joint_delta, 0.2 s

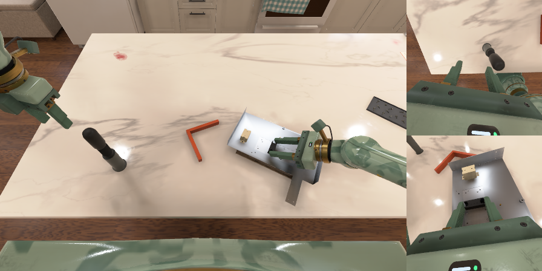R joints 25 65 -55 101 123 -28 114, 431 -241 55, 39 71 -58, 88 -48 0, 45. L joints 66 72 -55 119 127 -123 72, 401 353 244, 0 0 -100, -25 -97 0, 54. Torso joints 339. Base. Head 0 58. Camera 135 0 601, 53 0 -85, 0 -100 0

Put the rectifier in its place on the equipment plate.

R498499501499500500498490
